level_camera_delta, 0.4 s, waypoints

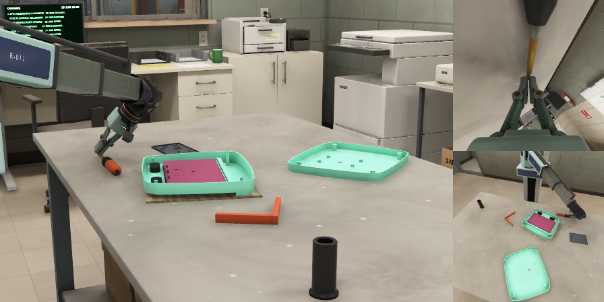R -381 444 1904, -66 74 14, -71 -55 -45, 2. Base. Camera 473, 0 23 97, 100 1 0

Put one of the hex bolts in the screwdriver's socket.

R504501494500500499498 B500500500
